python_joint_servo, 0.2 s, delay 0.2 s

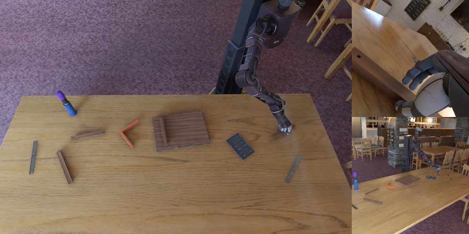R joints 67 52 -112 99 -8 -48 110, 541 -222 20, 33 0 -95, 95 -3 33, 25, tips 13 20 104, 20 57 106, 5 57 105, -8 34 55, -18 32 50. Torso joints 660. Base. Camera 726 -1121 1180, -44 28 -85, 52 86 2
arm.servo_j([1.167, 0.910, -1.947, 1.730, -0.137, -0.839, 1.913])
arm.gripper.move(0.025)
arm.move_thumb(0.013, 0.020, 0.104)
arm.move_index(0.020, 0.057, 0.106)
arm.move_middle(0.005, 0.057, 0.105)
arm.move_ring(-0.008, 0.034, 0.055)
arm.move_little(-0.018, 0.032, 0.050)
torso.move(0.660)
base.move(0.000, 0.000, 0.000)

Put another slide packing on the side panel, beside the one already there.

arm.gripper.move(0.002)
arm.move_thumb(0.013, 0.025, 0.104)
arm.move_index(0.019, 0.049, 0.105)
arm.move_middle(0.005, 0.052, 0.105)
arm.move_little(-0.018, 0.033, 0.050)
